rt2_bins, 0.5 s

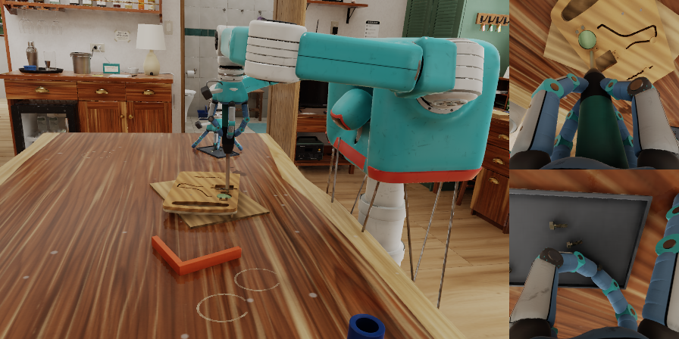R 428 -571 761, 0 -1 -100, -16 -99 1, 0, tips 0 -6 110, 91 0 113, 0 6 110, -93 0 111. L 418 -21 952, 0 -5 -100, 100 7 0, 20, tips 0 17 122, 17 0 122, 0 -16 122, -18 0 122. Base. Camera 477 953 1166, -12 -95 -30, -99 12 5

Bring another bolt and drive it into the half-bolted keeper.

0 128 127 140 130 127 128 255 128 127 129 127 128 129 128 130 130 128 128 129 128 128 128 128 128 128 244 128 128 127 128 128 127 128 128 128 128 128 128 128 128 128
